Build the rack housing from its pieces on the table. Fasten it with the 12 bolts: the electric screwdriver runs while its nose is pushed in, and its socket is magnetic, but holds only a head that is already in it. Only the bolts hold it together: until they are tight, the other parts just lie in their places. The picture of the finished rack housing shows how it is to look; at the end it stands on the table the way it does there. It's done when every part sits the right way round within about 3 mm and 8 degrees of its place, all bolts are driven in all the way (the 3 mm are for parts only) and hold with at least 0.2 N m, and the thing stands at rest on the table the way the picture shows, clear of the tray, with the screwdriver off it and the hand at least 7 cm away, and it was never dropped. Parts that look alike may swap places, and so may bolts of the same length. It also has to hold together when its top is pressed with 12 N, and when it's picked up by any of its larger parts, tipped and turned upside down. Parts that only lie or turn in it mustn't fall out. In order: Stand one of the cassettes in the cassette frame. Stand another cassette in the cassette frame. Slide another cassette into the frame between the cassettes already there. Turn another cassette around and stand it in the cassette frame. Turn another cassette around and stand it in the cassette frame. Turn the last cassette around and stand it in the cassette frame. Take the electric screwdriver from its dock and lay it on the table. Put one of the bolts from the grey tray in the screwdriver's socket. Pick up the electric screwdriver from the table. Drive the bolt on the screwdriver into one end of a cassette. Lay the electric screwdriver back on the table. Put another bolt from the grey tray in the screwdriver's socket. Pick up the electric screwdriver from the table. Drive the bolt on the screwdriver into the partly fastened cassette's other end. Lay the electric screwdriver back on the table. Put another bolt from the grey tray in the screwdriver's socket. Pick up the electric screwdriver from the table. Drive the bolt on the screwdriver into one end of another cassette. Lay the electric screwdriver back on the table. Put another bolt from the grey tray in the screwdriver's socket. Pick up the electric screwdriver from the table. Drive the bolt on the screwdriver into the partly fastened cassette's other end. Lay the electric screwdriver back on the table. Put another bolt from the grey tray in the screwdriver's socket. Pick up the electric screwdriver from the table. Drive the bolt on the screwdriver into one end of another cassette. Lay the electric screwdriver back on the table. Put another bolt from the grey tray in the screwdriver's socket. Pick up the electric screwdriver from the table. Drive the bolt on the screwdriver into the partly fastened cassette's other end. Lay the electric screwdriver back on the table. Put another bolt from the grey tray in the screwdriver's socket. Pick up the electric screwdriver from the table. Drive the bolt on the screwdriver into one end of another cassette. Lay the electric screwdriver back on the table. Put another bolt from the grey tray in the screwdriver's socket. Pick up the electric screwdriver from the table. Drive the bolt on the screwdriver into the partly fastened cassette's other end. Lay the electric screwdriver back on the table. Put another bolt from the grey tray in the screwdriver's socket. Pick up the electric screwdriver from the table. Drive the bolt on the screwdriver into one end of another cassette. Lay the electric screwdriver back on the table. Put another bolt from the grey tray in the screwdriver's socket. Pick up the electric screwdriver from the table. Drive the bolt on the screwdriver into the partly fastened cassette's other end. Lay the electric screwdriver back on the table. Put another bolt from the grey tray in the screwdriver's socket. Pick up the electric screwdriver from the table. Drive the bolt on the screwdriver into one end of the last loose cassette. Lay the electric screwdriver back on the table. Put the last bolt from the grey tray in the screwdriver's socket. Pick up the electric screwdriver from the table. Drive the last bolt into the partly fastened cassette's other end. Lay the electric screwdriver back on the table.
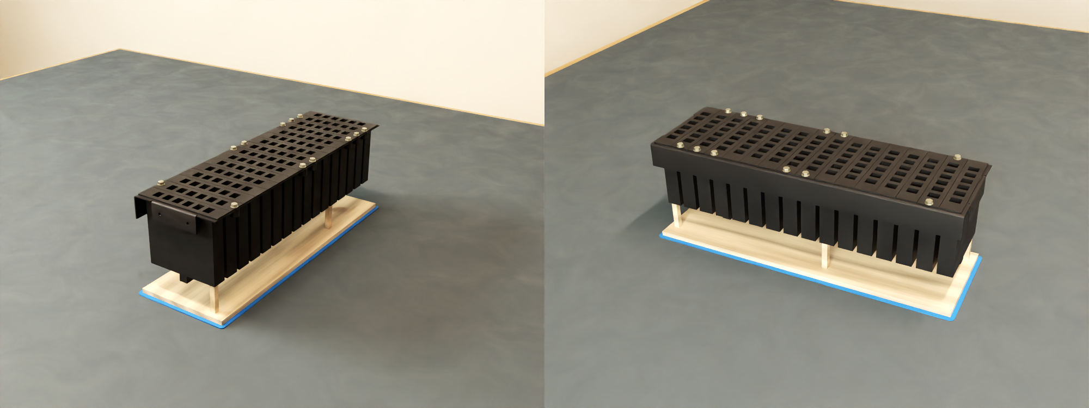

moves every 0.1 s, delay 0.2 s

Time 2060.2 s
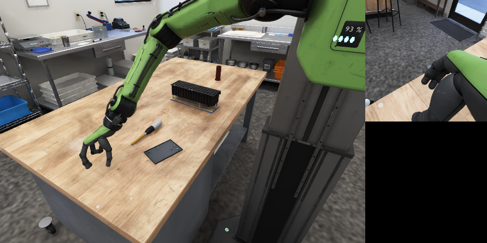C533 R425625379505593462400504497052t515514624i524580626m506580626r490540566e487527429

R498505523501505498500 B500500460
R499506529501506497500 B500500448
R501506529501505497500 B500500439
R502506526501504498500 B500500432
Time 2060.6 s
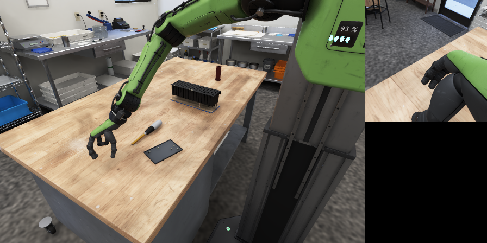C533 R426627396502593463401506508052t515514624i524580626m506580626r490540566e492526437

R504505521501504498500 B500500428
R504503515 B500500425
R503501509500502499500 B500500425
B500500428
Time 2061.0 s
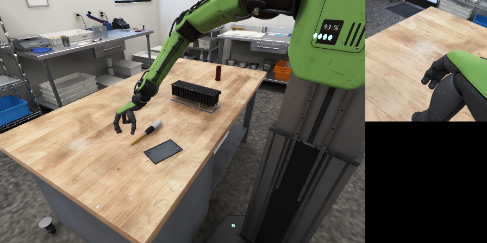C533 R438629439495593464407509534052t515514624i524580626m506580626r490540566e509526455

R499499498500500500500 B500500434
R496498492500498501500 B500500441
R492497486501497501500 B500500451
R489496482501497502500 B500500463
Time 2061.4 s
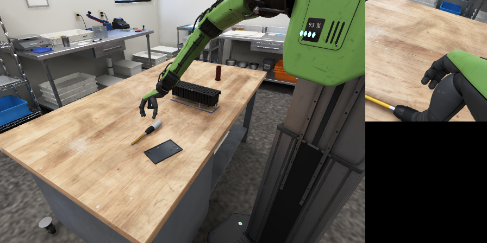C533 R459629471488593466417510555052t515514624i524580626m506580626r490540566e531526471

R486494478500496502500 B500500477
R485493475500494502500 B500500489
R485494474501494502500
R488495478501496502500
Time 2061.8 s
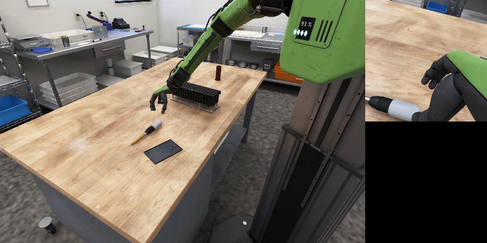C533 R467628479483593467421507561052t515514624i524580626m506580626r490540566e542526476

R493497486500497501500
R497498494
R499499497
R499500499500500500500
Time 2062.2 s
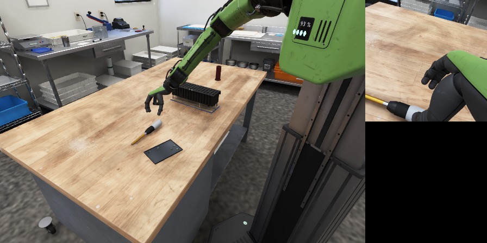C533 R462625471482593467417504555052t515514624i524580626m506580626r490540566e541526476

hold
hold
hold
hold
